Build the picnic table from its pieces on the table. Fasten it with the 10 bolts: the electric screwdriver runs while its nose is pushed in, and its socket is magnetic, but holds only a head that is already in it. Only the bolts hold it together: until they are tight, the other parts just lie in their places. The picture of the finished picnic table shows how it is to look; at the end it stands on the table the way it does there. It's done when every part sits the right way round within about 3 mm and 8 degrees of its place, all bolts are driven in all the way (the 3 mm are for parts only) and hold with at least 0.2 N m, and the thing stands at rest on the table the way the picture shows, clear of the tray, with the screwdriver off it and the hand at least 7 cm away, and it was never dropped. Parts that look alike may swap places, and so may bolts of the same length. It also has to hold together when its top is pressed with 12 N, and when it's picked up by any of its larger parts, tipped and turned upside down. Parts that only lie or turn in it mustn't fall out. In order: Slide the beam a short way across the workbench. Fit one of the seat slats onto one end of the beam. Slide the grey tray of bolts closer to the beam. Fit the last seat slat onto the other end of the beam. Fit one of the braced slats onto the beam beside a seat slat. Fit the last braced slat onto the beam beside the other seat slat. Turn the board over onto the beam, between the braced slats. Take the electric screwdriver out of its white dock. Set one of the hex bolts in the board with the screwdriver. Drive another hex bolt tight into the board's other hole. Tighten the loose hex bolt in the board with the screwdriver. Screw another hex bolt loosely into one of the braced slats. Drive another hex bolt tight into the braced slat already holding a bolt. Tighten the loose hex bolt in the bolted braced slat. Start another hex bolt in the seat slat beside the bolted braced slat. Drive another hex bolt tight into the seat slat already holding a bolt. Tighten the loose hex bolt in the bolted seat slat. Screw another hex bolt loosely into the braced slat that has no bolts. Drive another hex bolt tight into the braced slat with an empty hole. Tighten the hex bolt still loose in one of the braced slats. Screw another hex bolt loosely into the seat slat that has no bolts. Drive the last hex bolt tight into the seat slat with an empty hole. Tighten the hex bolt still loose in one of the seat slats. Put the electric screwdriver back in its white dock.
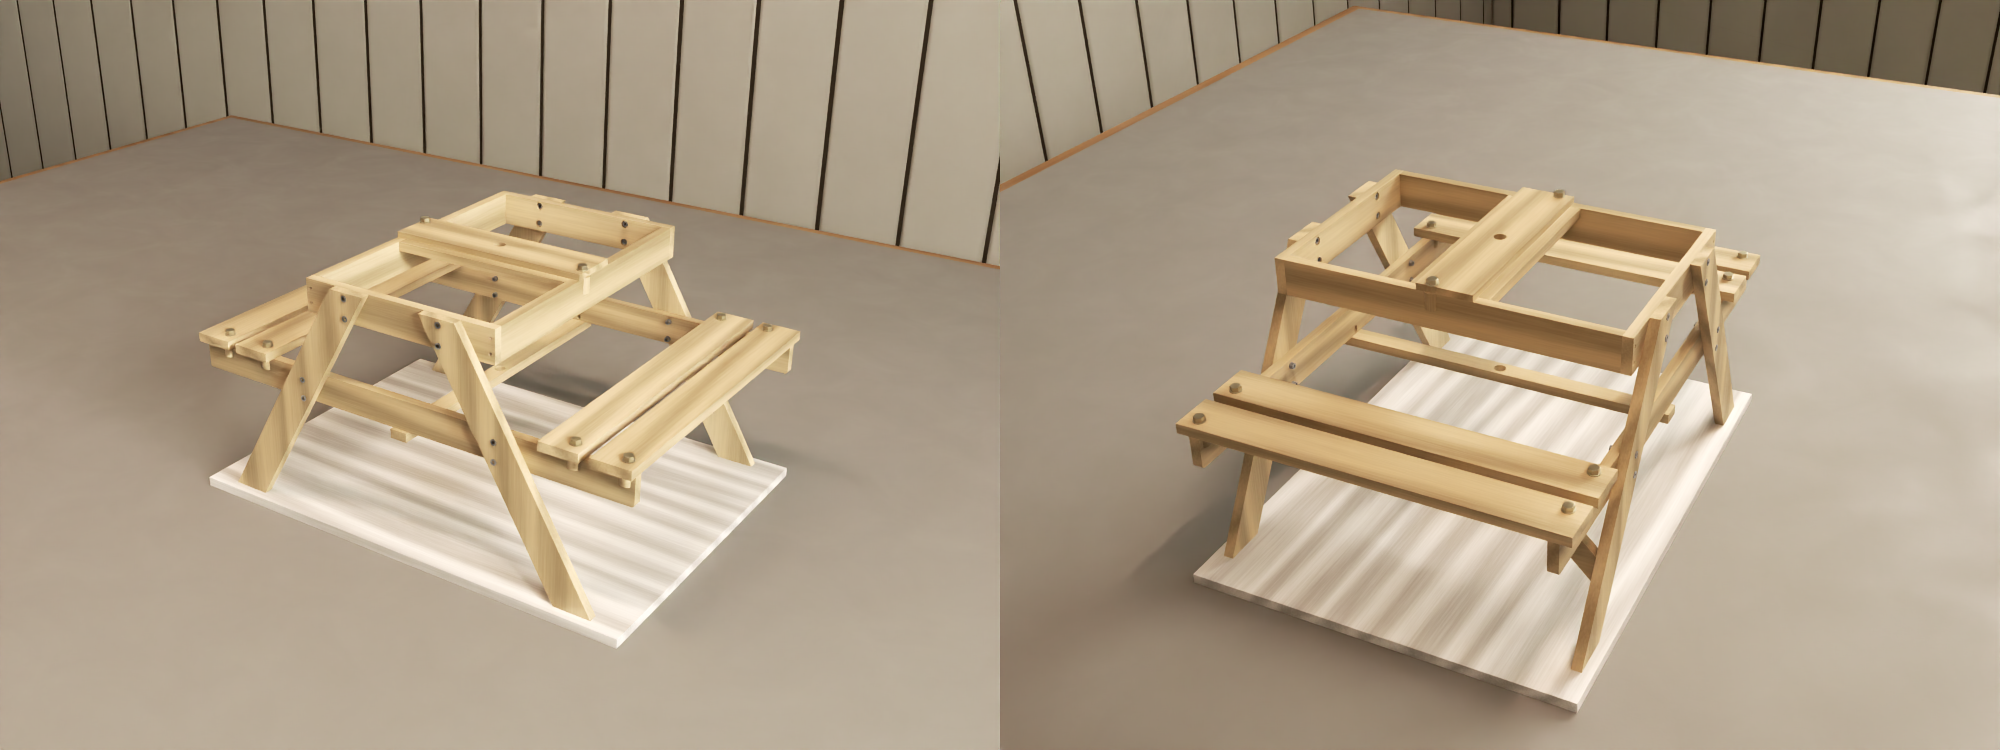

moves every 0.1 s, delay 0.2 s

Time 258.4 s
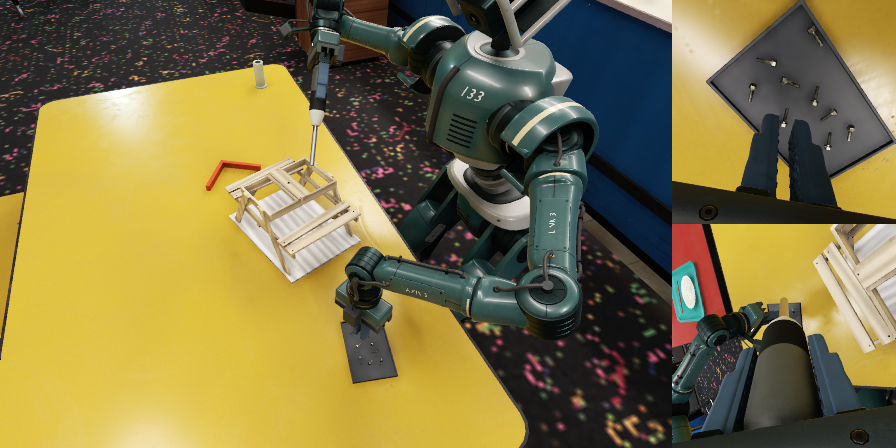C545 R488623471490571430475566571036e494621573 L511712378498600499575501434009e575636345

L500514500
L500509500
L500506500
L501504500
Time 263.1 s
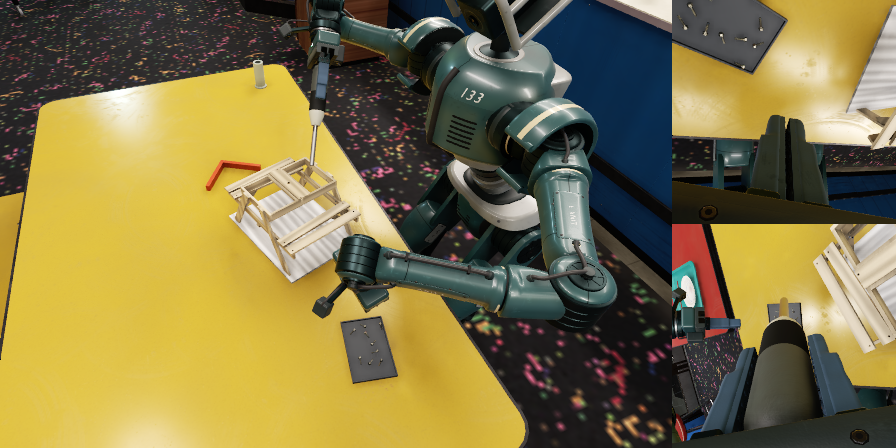C545 R488623471490571430475566571036e494622573 L511673382508589545444467576001e580626342

L499484501503472483500
L499485502502475484500
L500488501502480486500
L500490501501485489500
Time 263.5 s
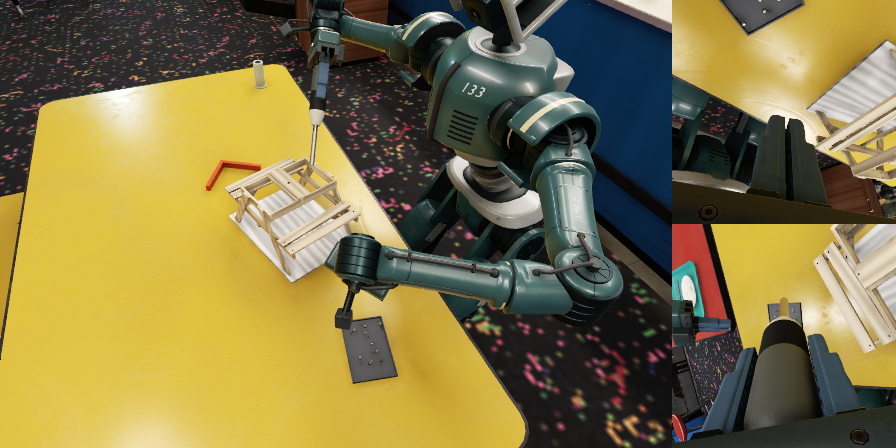C545 R488623471490571430475566571036e494622573 L510664382509584554409484539001e580621342

L500492501501488491500
L499494500501491493500
hold
hold
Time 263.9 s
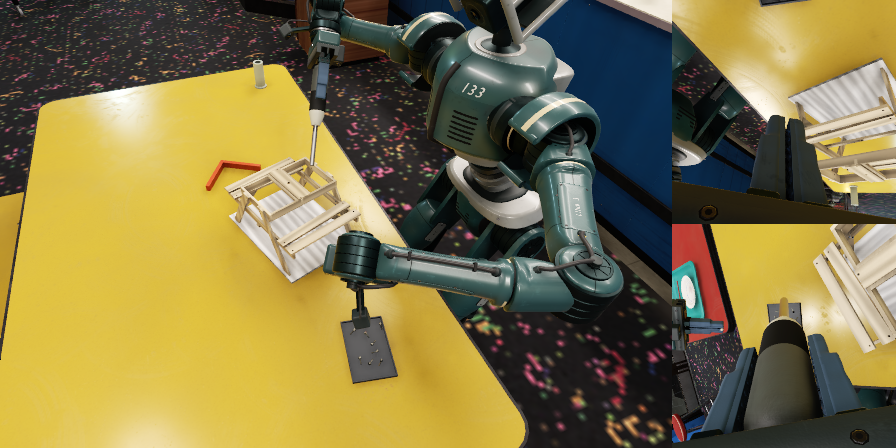C545 R488623471490571430475566571036e494622573 L510661382510581557402498520001e579621342

L501500501500500500500
hold
hold
hold
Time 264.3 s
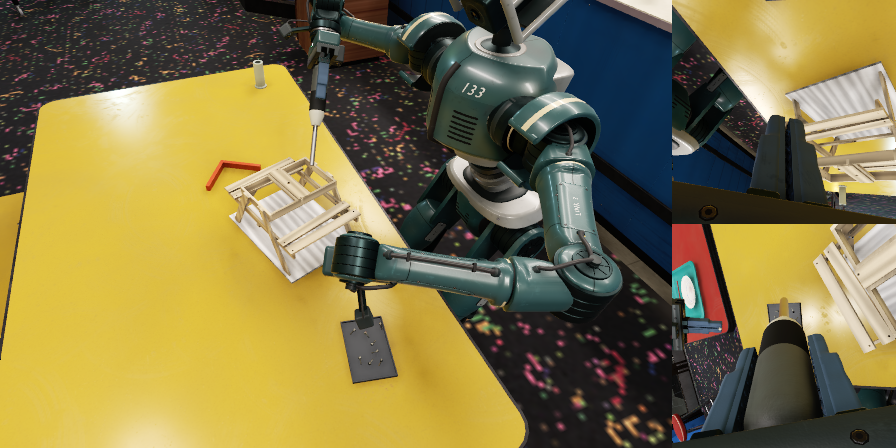C545 R488623471490571430475566571036e494622573 L510660383510581558401501516001e579620342

R501499498 L499500501
R505500487 L495499510
R509500475500501500500 L489499521
R512500468 L483500531
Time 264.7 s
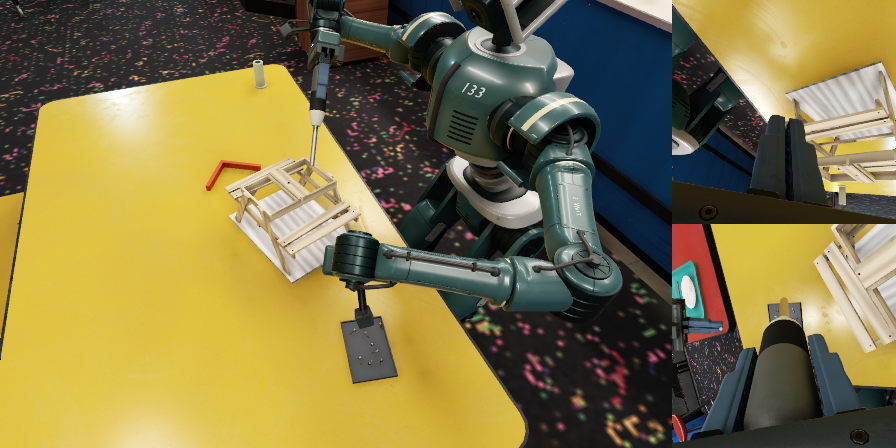C545 R488623470490571430475566571036e494622573 L509660383510581558401501516001e579620342

R514500467 L478499538
R511500475499500501500 L477498543500499501500
R507499485 L478498544e470497513
R503499493499500500500 L479497543
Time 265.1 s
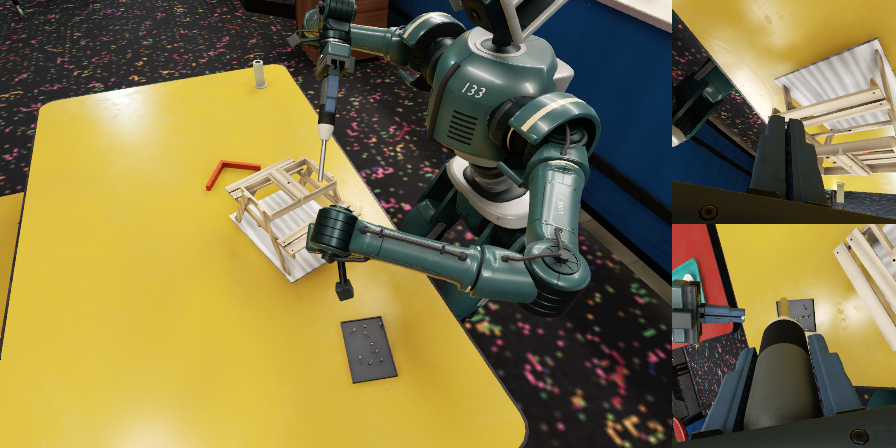C545 R494624455489571431475566571036e484620557 L500659400510581558401501516001e567621347

R501499498 L480495541
L485493536500500500500
L491490529
L496490519
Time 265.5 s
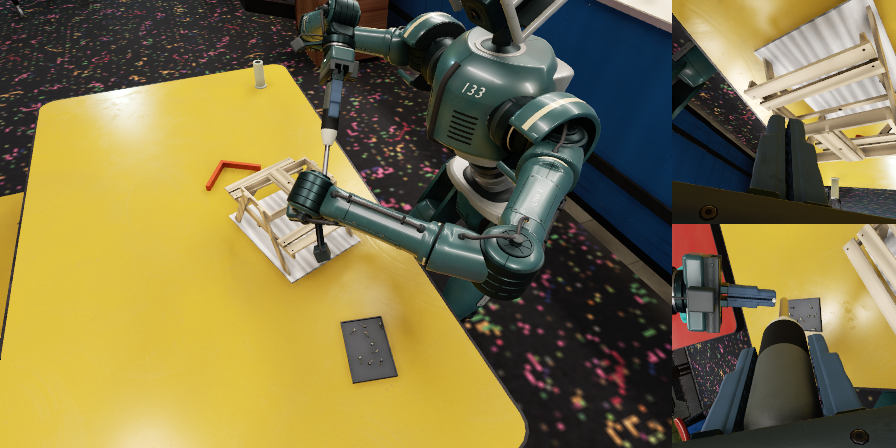C545 R495624453489571430476566571036e483620555 L492658416510581558401501515001e557620352

L499492511
L500495505
hold
hold
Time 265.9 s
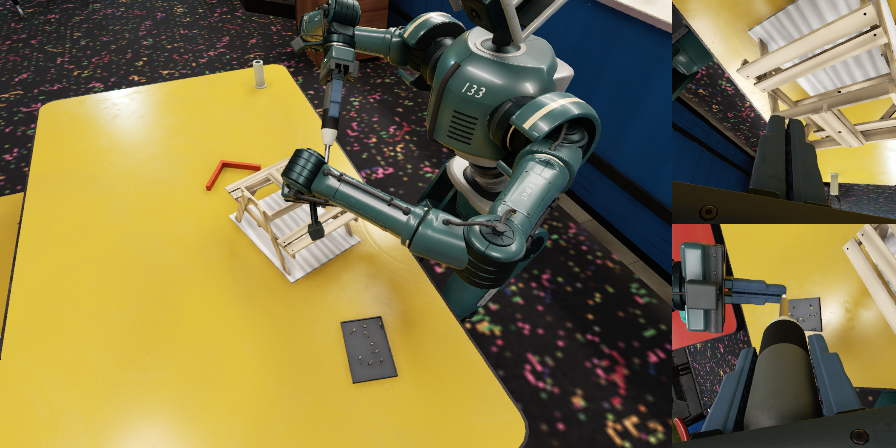C545 R495624453489571430476566571036e484620555 L490654423509581558401500515001e551618355

L501500500
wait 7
L500499501
L501497503
L502494506
L501494505
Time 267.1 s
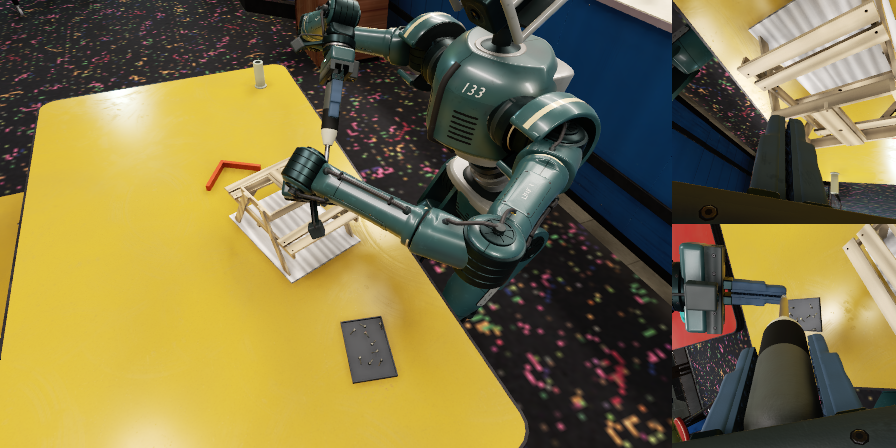C545 R495624453489571430476566571036e484620555 L490654423509581558401501515001e551618355

L500495503
L500496502
R500499500500498502500 L500497502
R500499500501491509500 L501497503
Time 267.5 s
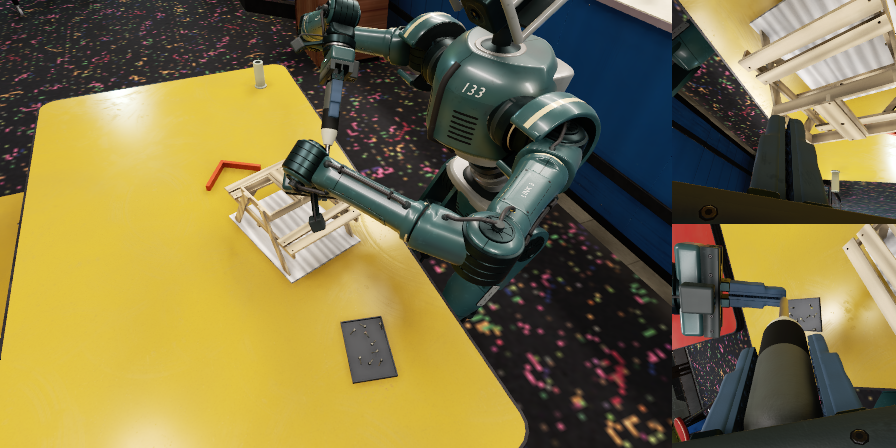C545 R495624453489571430476566571036e484620555 L491651425509581558401500515001e550617356

R500499500502484516500 L501498503
R500499500503478522500 L501498503
R499500499504475525500 L501499502
R499500499504474526500
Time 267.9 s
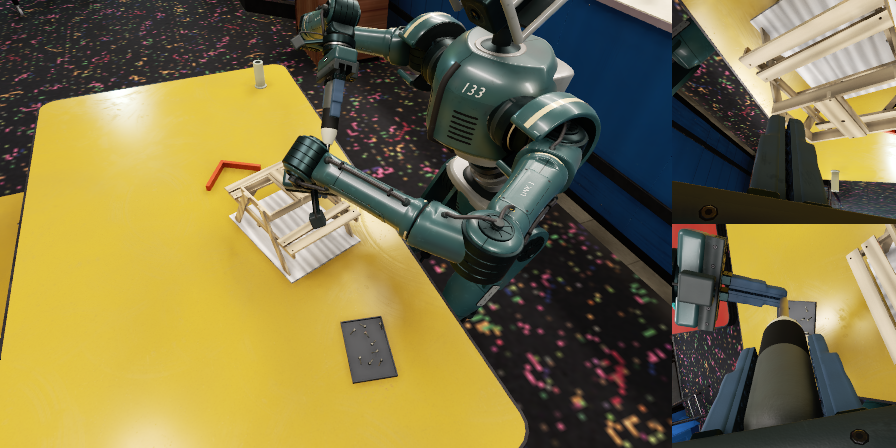C545 R495624454489571430459561568036e484620555 L491651426509581558401501515001e550617356

R500500499504474526500 L499499502
R500500500504477524500 L498499500
R501500500503483517500
R501500500500498501500 L500499499
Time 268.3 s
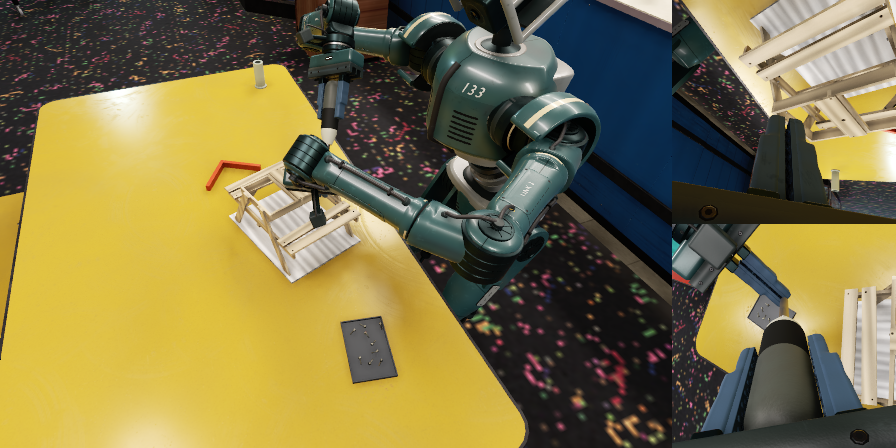C545 R494623453489571430418533547036e484621555 L491651426509581558401500515002e550617356

R500500500498513486500 L501499499
R500500500496521478500e500497501 L502499499
R501500500496525475500 L502500500e502497498
R500499500496526474500e500498499 L501500501
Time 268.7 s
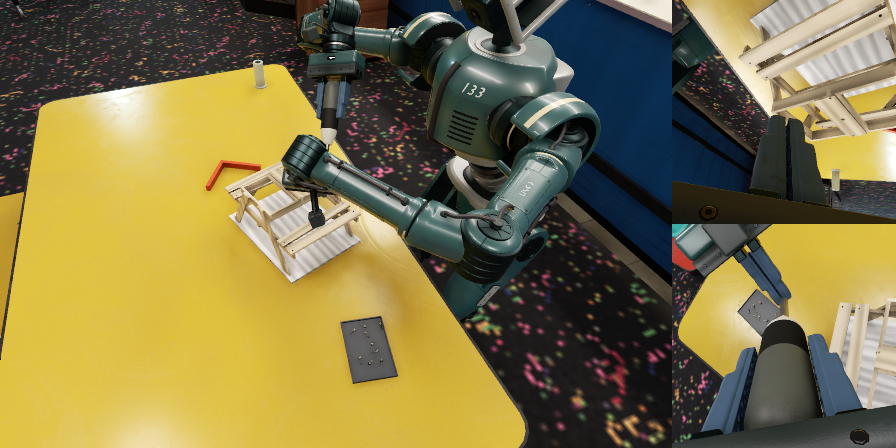C545 R494623453489571430417533546036e484621555 L491650426509581558401501515001e550617356

R500499500496526475500 L500501502
R500501500496524477500 L498502502
R500498500496519482500
R501499500497510490500 L499498500
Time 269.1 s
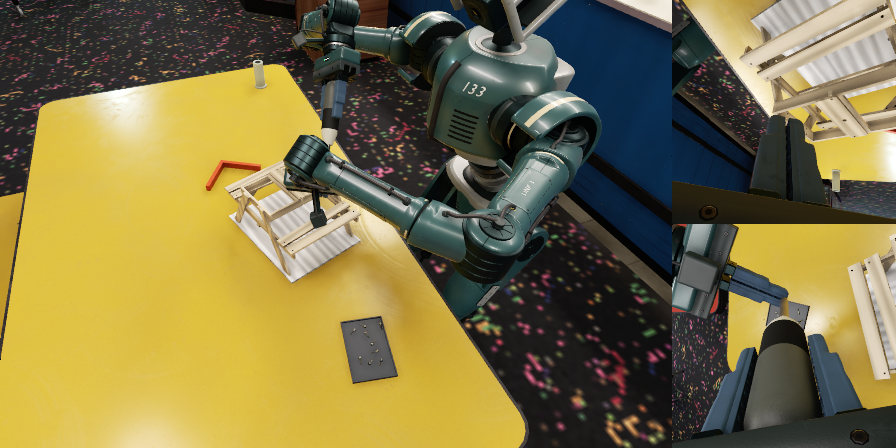C545 R495624453489571430452558566036e484620555 L491651426510581558401501515001e550617356

L500498499
R501500499500500499500
hold
R501500500
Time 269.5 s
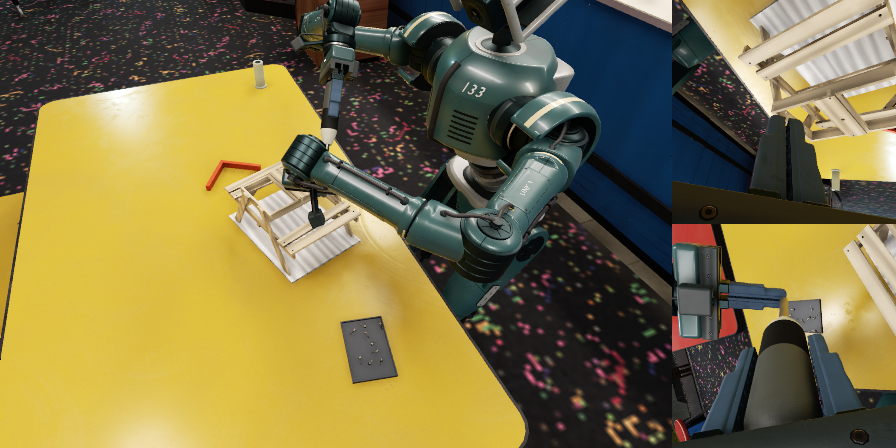C545 R495624453488570430475566571036e484620555 L490650426510581558401501516001e550617356

hold
hold
hold
hold
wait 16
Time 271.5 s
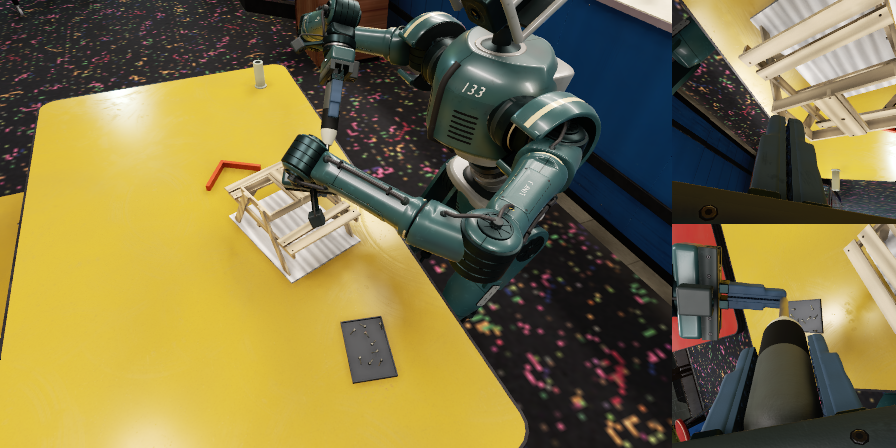C545 R495624453488570430476566571036e484620555 L491650426510581558401501516001e550617356

L500501500500500500514
L500501500500500500509
hold
hold
R499497502500500500500 L501503498
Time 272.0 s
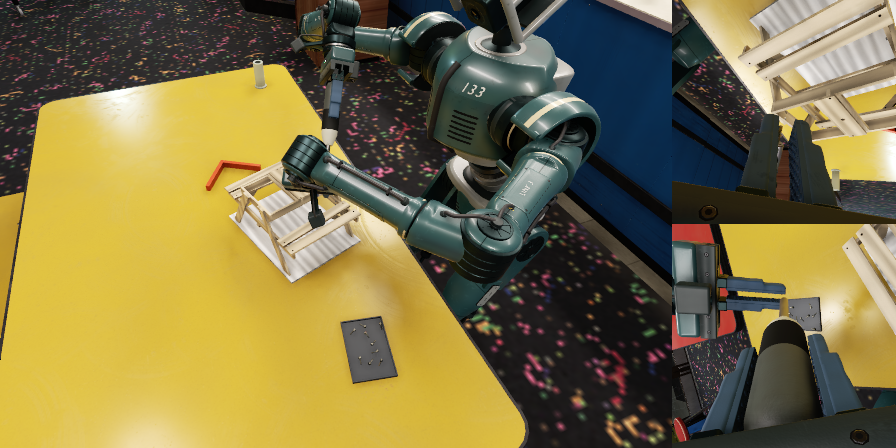C545 R495624453489571430476566571036e484620555 L490651426510581558401500516010e550617356

R497493506503500500500 L501511489499500500500
R493492509509500499500 L503521479498501501500
R487497507517500497500 L509529471494503503500e517505488
R481503504523500496500 L515534466491504504500
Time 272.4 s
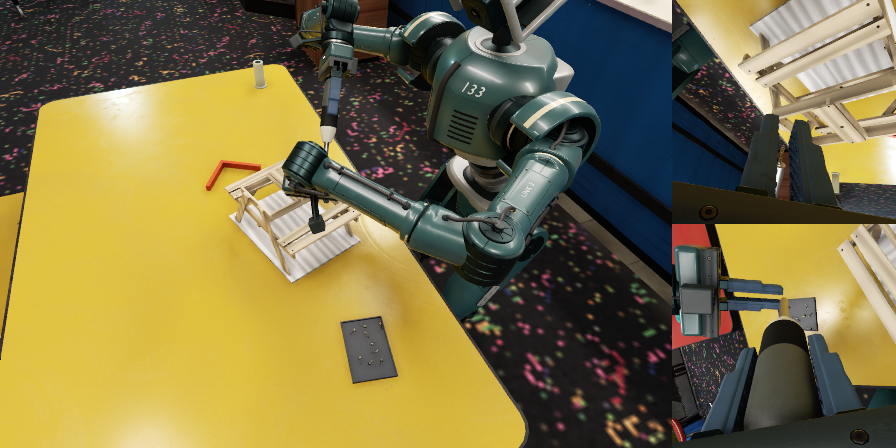C545 R494622455489574433476563574036e484619555 L491654423509582557401500516010e551618356

R477507501526500496500 L518536463489505505500
R476511499527500496500 L519537462489505505500
R477513498526500496500e496481461 L519536463489505504500
R480515498524500497500e500478467 L520535463488506504500e523504489
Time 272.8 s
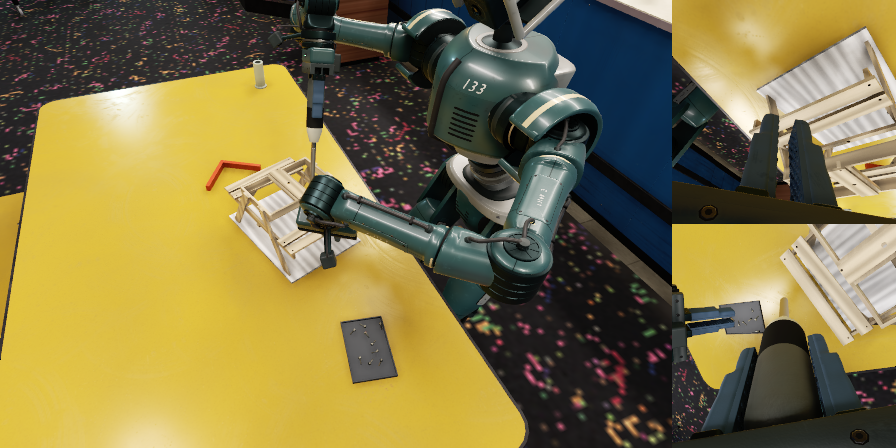C545 R485624456495593463479535591035e480611544 L497669408507589545403497522010e559620350

R483517499519500498500e502480475 L521535462488506504500
R488516499514501498500e502485483 L520534461489506504500
R493514500508501499500 L521537461489506503500
R497509500e501496498 L519536462488505503500
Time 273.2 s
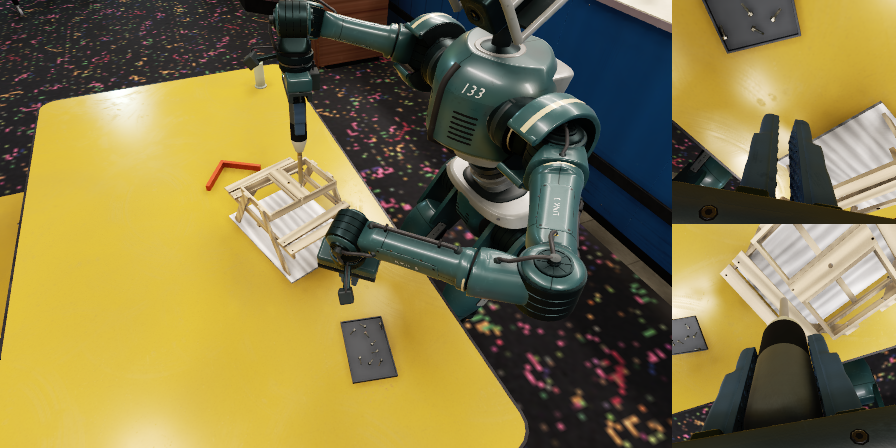C545 R477631455499600495479504598036e479602529 L506684392505596529405495531010e570623345

L519536463488505503500
R500500500 L518534466489506503500
L516529469490505502500
L513524474492504501500
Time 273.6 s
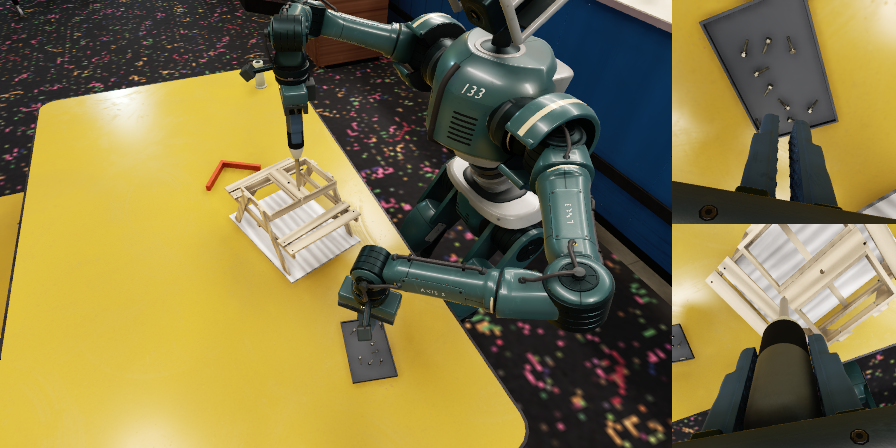C545 R476635455500600500480500598036e480600527 L515700376502599512408498540010e580626342

L509516482495502501500
L506509490497501501500e504498499
L503504496498501500500
hold
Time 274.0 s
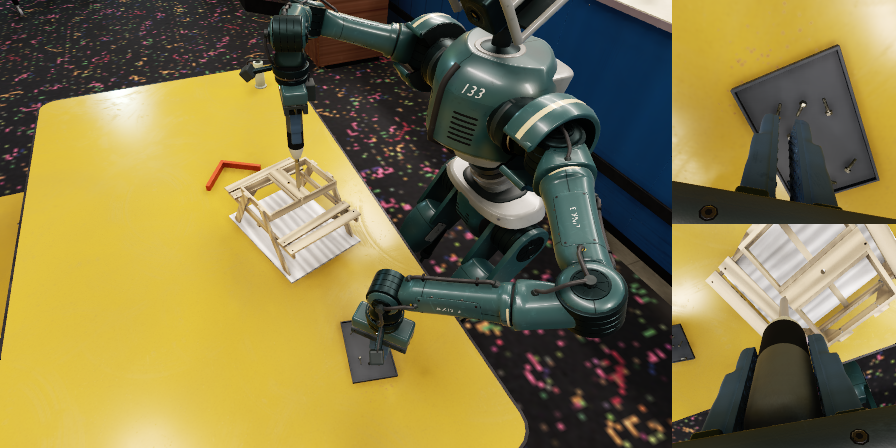C545 R476635455500600500480500598036e480600527 L520710366501600502410500544010e586628342

hold
hold
hold
hold
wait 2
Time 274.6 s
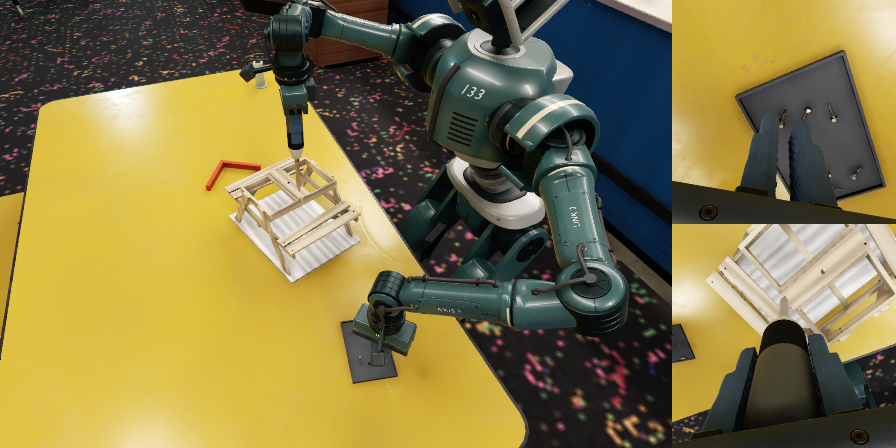C545 R476635455500600500480500598036e480601527 L521710366501600500411501545010e586628342

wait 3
L500500500500500500503
R502503501 L500505500500500500503
R503510501 L500514500
R502512501 L501518500500500500496
R501509500 L501517500
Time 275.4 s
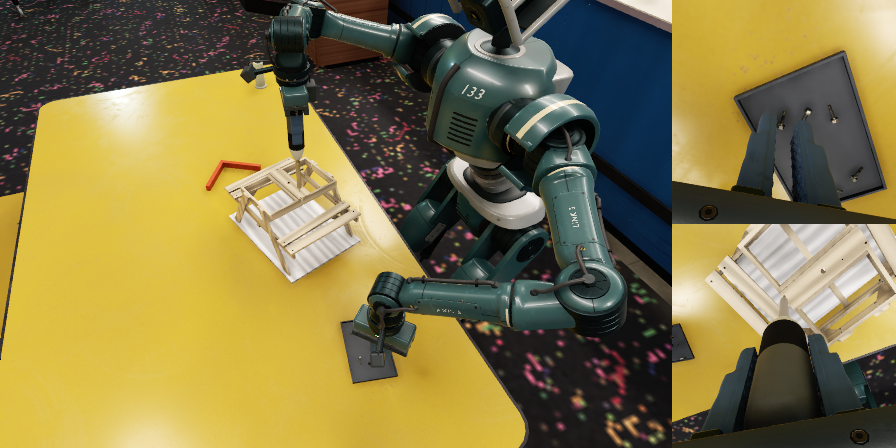C545 R476636455500600500480500598036e480601527 L521712366501600500411501545013e586628342

R500505500 L500512500
R500504500 L500508500
R500502500 L500504501
L500504501
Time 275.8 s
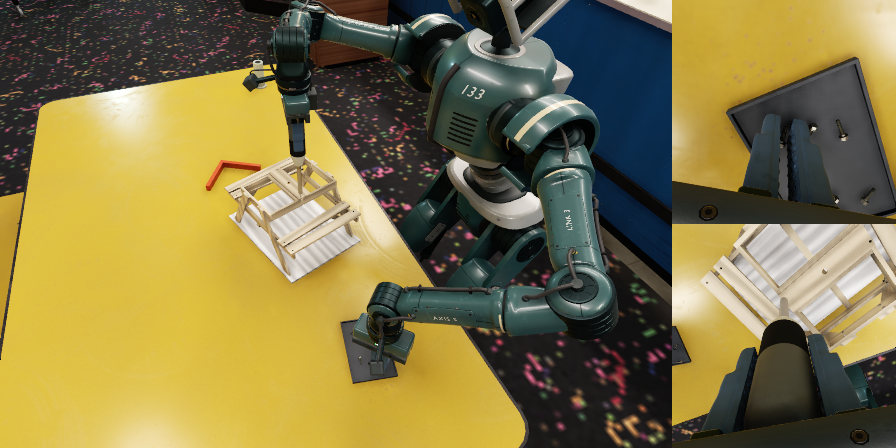C545 R476640455500600500480500598036e479603528 L521718366501600500411501545007e584631342

hold
hold
hold
hold
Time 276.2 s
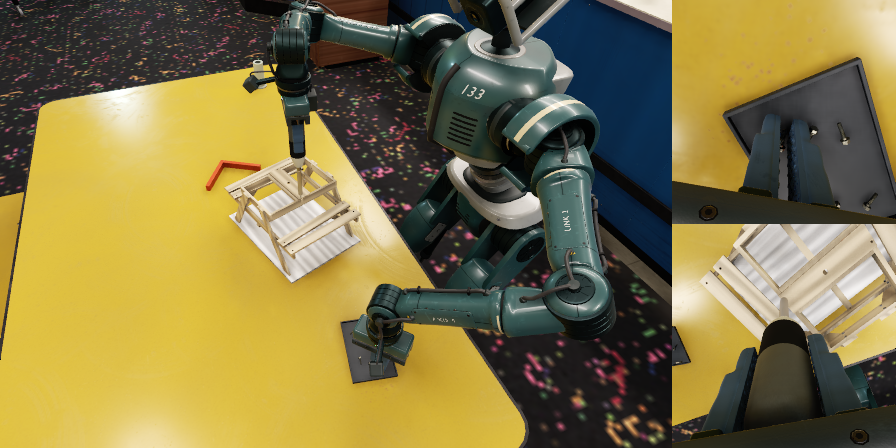C545 R476641455500600500480500598036e479604528 L521720366501600500411501545007e584631342

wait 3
R501499501 L500501500
R501500501 L500501500500500500492
R500501500
R500502500
R500502500
R500502500
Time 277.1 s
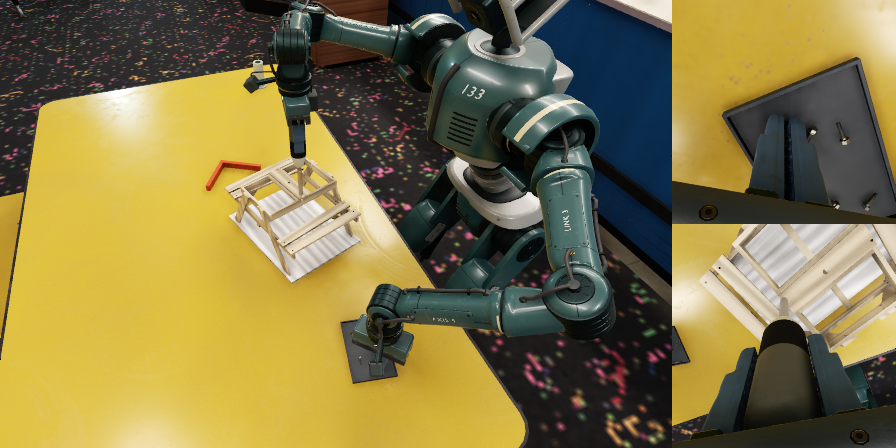C545 R477642455500600500480500598036e479604528 L521720366501600500411501545002e584631342

R499503500 L501501499
R499505500 L501497500
R499504499501500500500 L500487501501499500500
R500503499 L497473503503498500500
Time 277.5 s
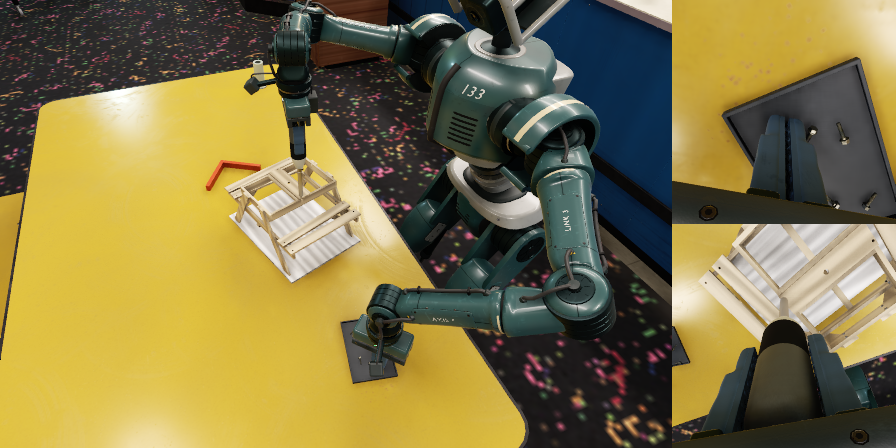C545 R477642455500600499480500598036e479605528 L521720366501600500411501545001e584631342

R501502500 L494461508508496499500
L491454513512494497500
R501502501 L490450515515493496500e498485499
R500502501 L490449516516492495500
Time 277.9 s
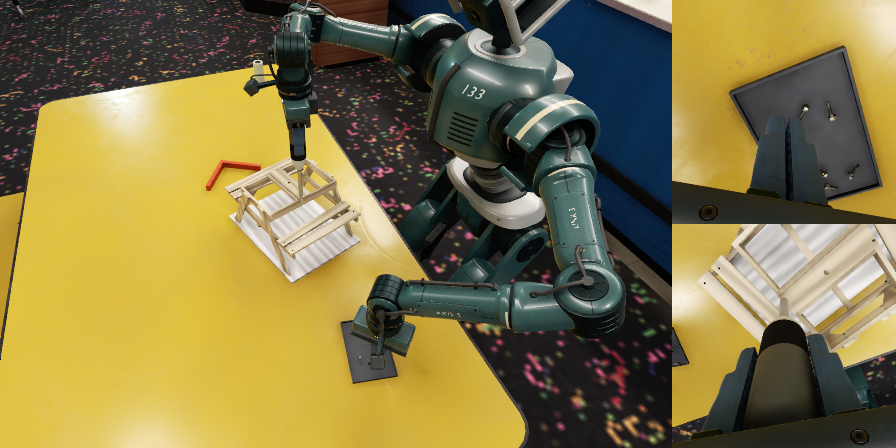C545 R477643455499600500480500598036e479605528 L520709367501600506409499542001e586628342

L490449516517491495500
R499502501 L491450517517492494500
R498502501 L490450517516492494500
L490451517515493494500
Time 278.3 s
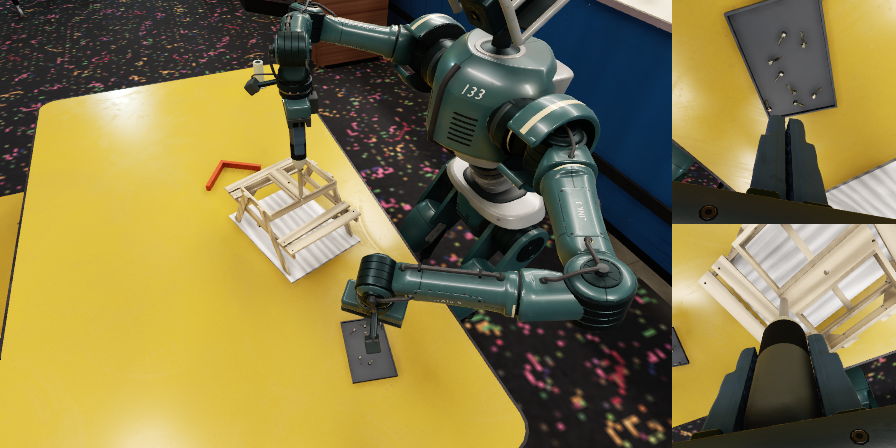C545 R477642455499600500480500598036e479605528 L515687374505595529405496530001e585623341

R500503500 L491456514514494494500
L492465511511495495500e491492502
L494476507508497497500
L496486504505498498500
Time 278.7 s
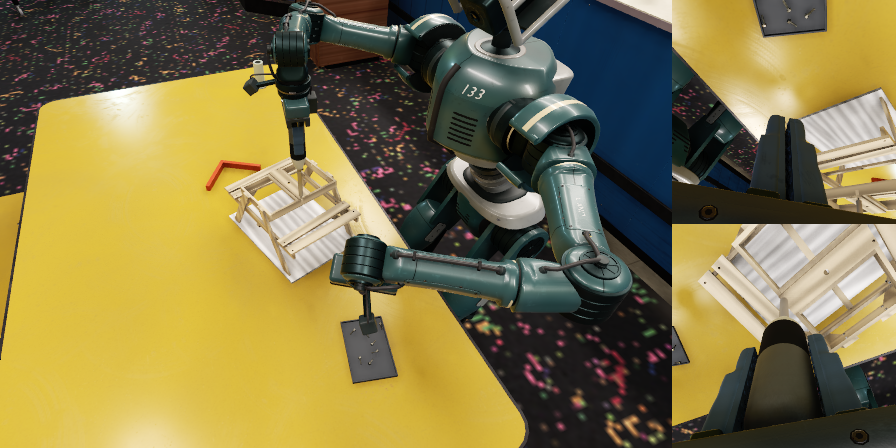C545 R477643455500600500480500598036e479604528 L511664381509584553402499518001e580619342

L499495502
L499498500
hold
L500500500
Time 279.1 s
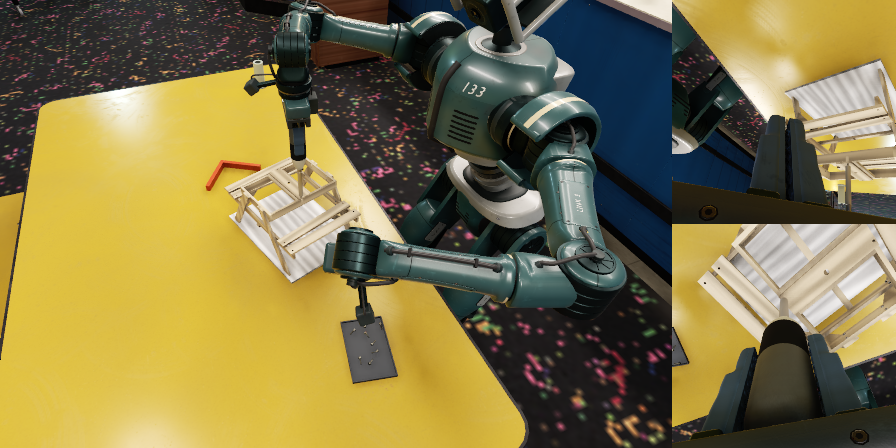C545 R477643455500600500480500598036e479604528 L510659383510581558401501516001e579618342

hold
hold
R500501501
R500499501
R501499505497500500500
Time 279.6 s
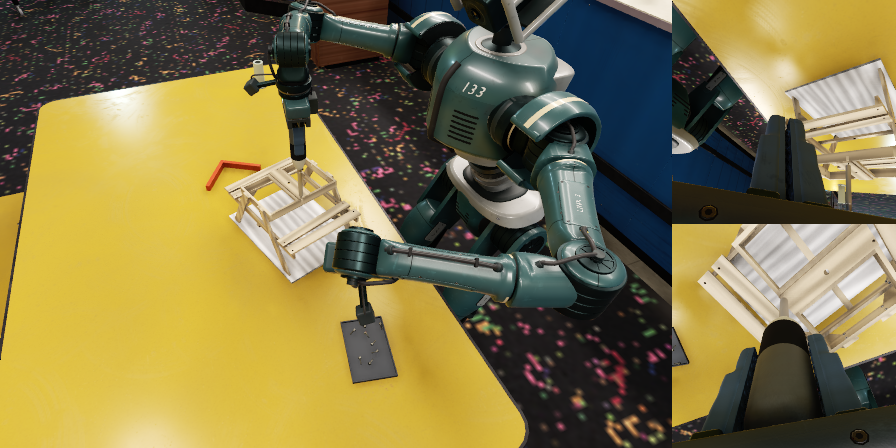C545 R477643455500600500480500598036e479604528 L510658383510581558401500516001e579618342

R501500510492500501500
R502501515488500502500
R502502517486500502500
R502504518485500503500
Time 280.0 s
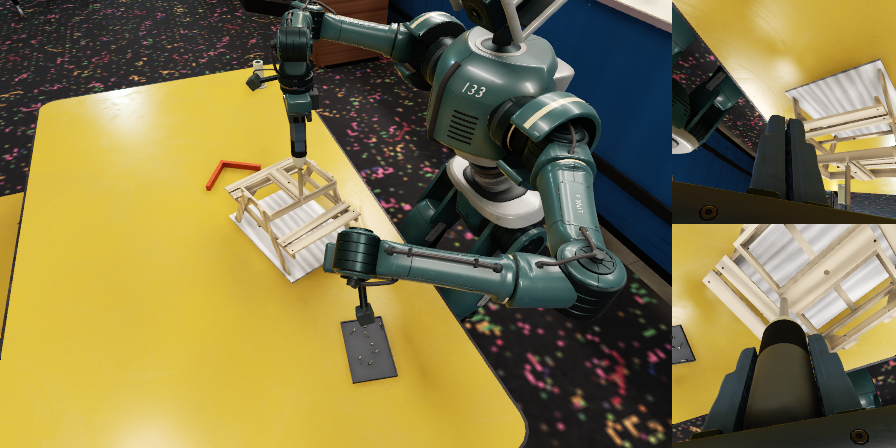C545 R477642459498599489480511597036e480606538 L510658383510581558401500516001e579618342

R503505518485500503500
R503505516487500503500
R502505513490500502500
R501503508494500501500
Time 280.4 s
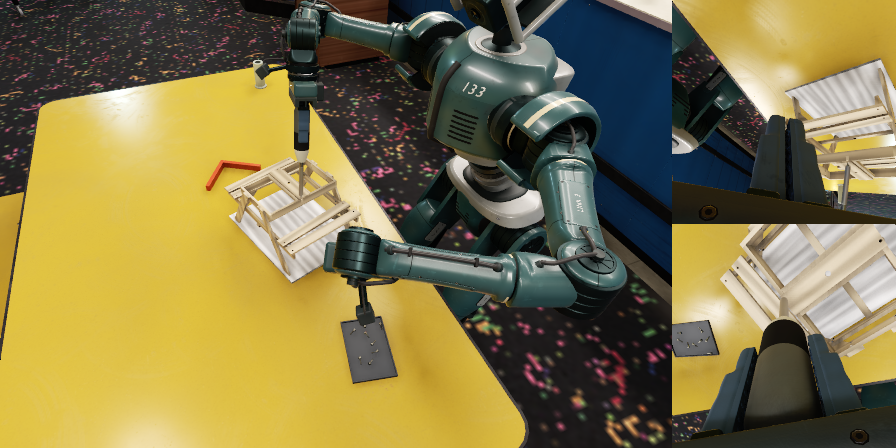C545 R479644467494594467479532593036e485613557 L510658383509581558401500516001e579618342

R500500504
R500495502 L496500508
R500490504 L491500518
R503484503498500500500 L485499529
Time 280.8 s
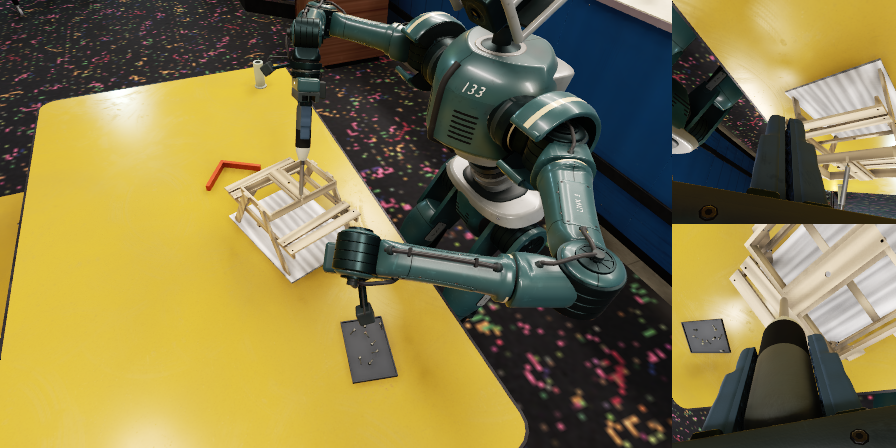C545 R479645470494592461479537590036e487615562 L509658383509581558401501515001e579618342

R507479500495500501500 L480498537
R513476491492500501500 L477498542e470496511
R517477482488500502500 L477499543
R520478476486500502500 L477499542
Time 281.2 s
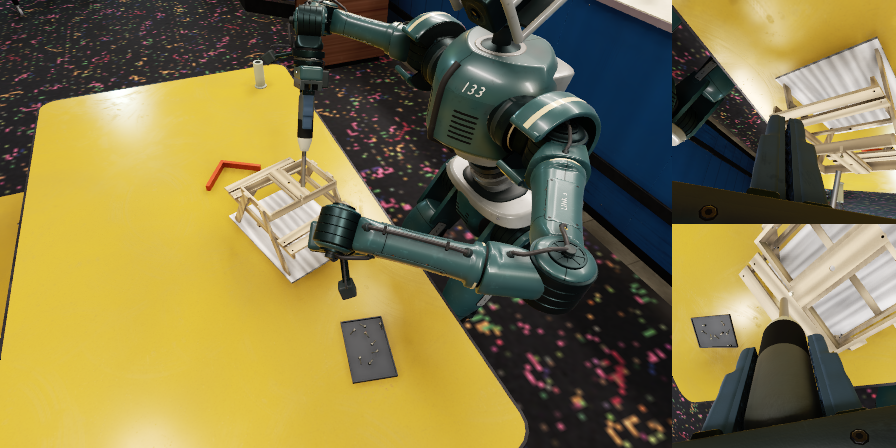C545 R482637469493589456478542588036e488612563 L501658399510581558401501516001e568618346

R521479475485500502500 L478499541
R519479475486500502500 L483495536
R517481477488500502500 L490492530e482493512
R514485483490500502500 L496491520
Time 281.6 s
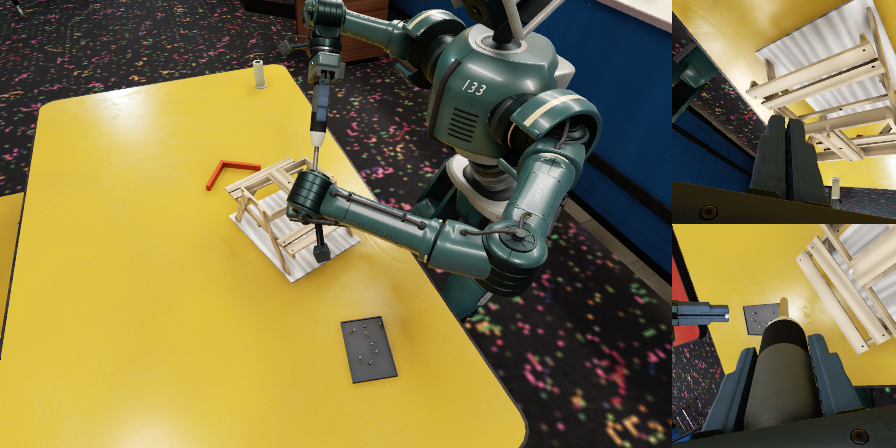C545 R490628459490578438477559578036e487611561 L491657417510581558401501516001e554617353

R509491489493499501500 L500493513
R504495495 L501495506
R501498499499500500500
hold
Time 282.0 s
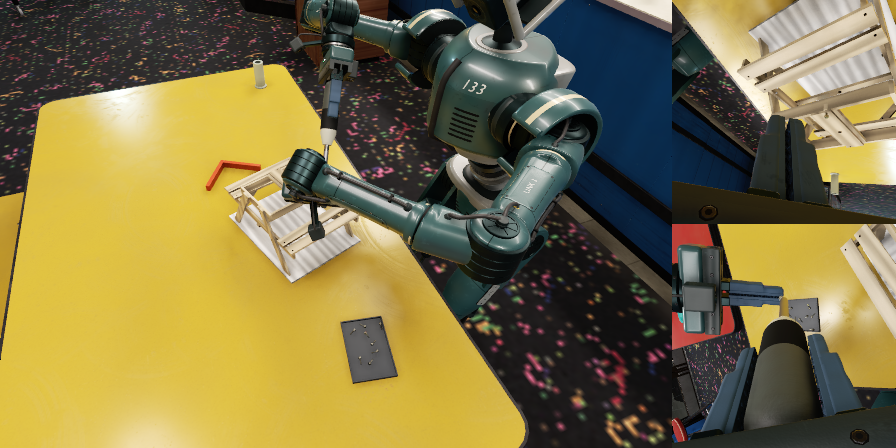C545 R495624453489571431475566571036e486611560 L490654423509581558401500516001e552615355

hold
R500499500
hold
hold
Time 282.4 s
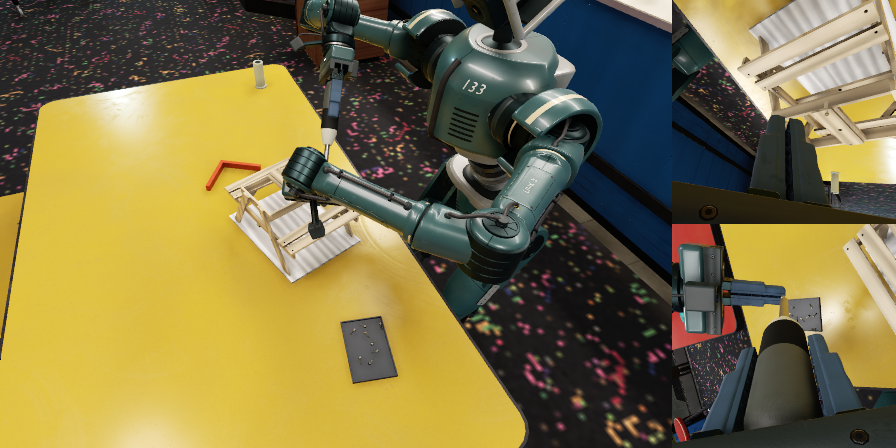C545 R495624453489571430476566571036e486611559 L490654423509581558401500516001e552615355

hold
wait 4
L500498503
L501495505
L501494506
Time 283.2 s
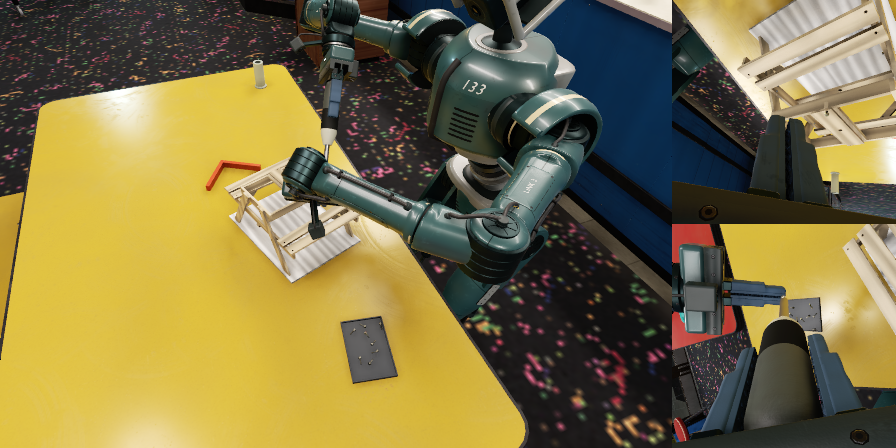C545 R495624453489571431476566571036e486611559 L490654423509581558401500515001e551615355

L500495504
L500496503
L500497502
R501499500500494506500 L501498503
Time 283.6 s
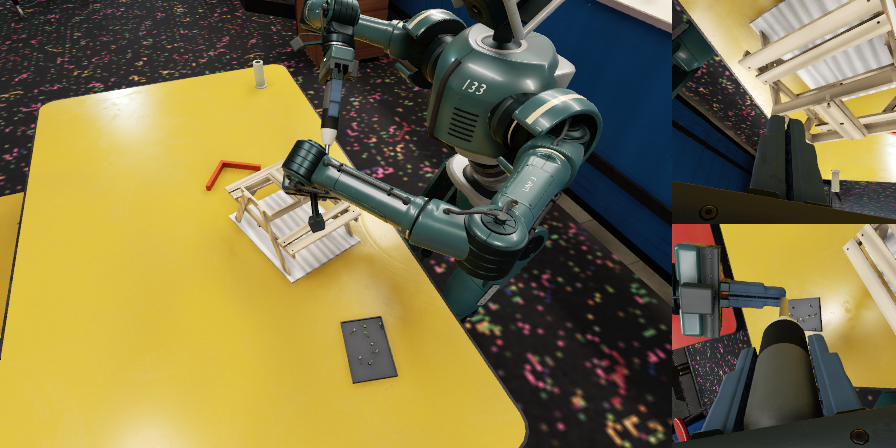C545 R495624453489571431476566571036e486611559 L490651425509581558401500516001e551614356

R501499501502486514500 L501497503
R500500501503480520500
R500500500504476524500 L502498500
R500500499504474526500 L501499500
